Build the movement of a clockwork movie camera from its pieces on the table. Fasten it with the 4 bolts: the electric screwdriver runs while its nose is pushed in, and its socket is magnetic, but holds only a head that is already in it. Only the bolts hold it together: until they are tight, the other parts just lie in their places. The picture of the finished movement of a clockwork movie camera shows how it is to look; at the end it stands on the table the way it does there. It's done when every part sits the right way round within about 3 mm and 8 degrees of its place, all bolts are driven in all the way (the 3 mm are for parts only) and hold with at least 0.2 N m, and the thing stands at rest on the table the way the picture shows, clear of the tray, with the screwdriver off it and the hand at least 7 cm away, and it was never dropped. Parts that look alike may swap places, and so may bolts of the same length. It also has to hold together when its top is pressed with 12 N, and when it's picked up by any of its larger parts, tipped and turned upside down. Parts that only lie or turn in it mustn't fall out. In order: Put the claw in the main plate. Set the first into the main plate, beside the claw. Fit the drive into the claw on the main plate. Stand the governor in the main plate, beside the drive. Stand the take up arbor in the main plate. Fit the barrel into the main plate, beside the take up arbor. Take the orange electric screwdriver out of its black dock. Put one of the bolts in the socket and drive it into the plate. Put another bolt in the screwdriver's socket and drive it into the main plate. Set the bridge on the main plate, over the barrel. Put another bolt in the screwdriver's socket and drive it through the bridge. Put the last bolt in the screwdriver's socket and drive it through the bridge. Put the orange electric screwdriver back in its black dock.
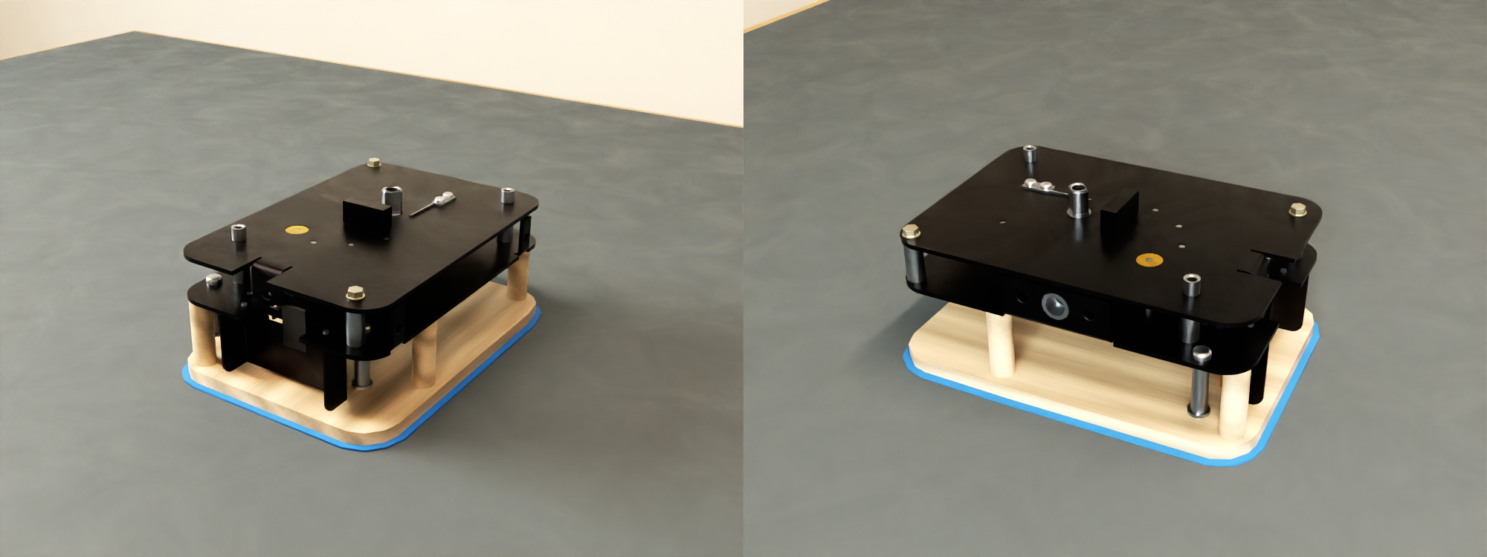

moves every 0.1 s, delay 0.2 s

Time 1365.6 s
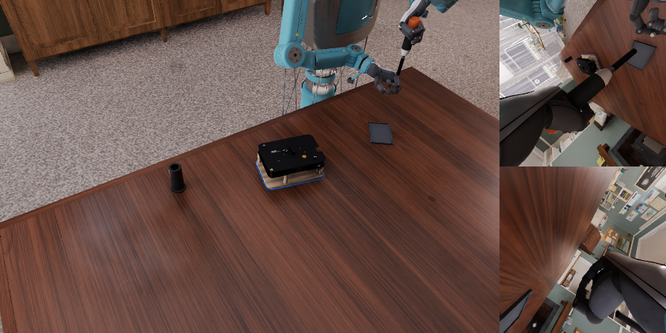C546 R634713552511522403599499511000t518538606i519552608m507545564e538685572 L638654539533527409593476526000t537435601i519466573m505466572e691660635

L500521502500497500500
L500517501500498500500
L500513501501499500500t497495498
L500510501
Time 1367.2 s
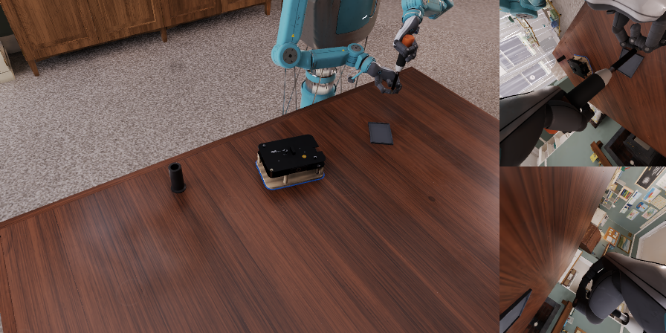C546 R634713551511522403599499511000t518538606i519552608m507544564e535689579 L639668539537528411592476531000t537435602i519466573m505466572e689666639

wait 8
Lt497494496
hold
hold
hold
hold
Lt497494497
hold
hold
hold
hold
hold
Lm502491481
hold
hold
hold
Li502487483
Lm501491481
hold
Lt497495497
hold
hold
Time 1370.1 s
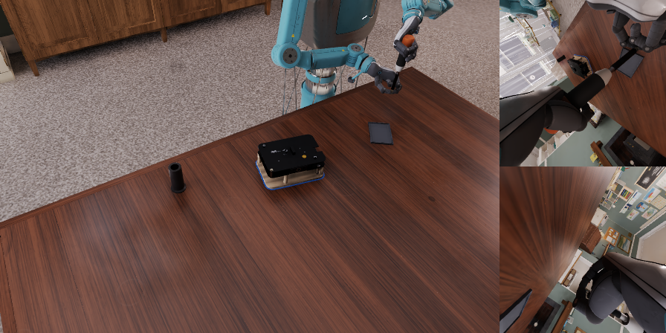C546 R634713551511522403599499511000t518538606i519552608m507544564e535689579 L639668540537528411592476531000t537435601i519466573m505466572e689666639

Lm500491481
hold
R500499500
R500498501501500499500
R500497501
R500498501
R500498501
R500498501
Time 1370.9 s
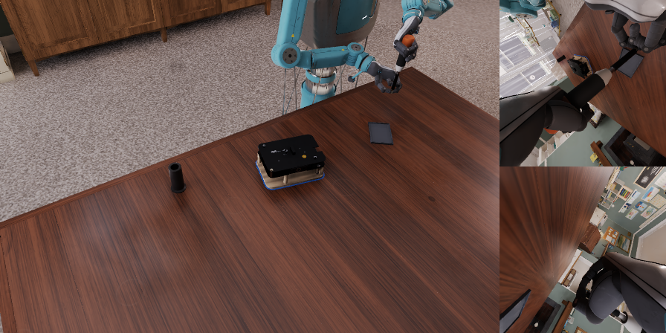C546 R634712552511523403599498511000t518538606i519552608m507544564e535689579 L639668540537528411592476531000t537435601i519466573m505466572e689666639

Li503488482
R500499500
R500498500
hold
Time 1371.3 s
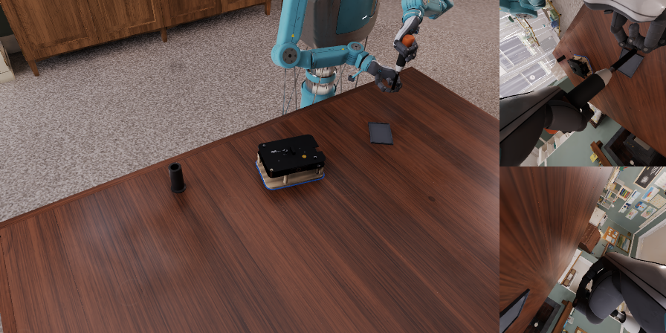C546 R634711552511523403599498511000t518538606i519552608m507544564e535689579 L639668540537528411592476531000t537435601i519466573m505466572e689666639

Lt497495498m501491480
R500499499
hold
R501499500
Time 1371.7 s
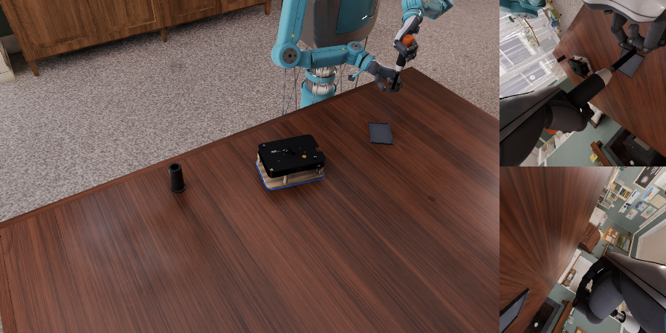C546 R634711552511523403599498511000t518538606i519552608m507544564e535689579 L639668540537528411592476531000t537435602i519466573m505466572e689666639

R501499501
R500499501
hold
R499500501
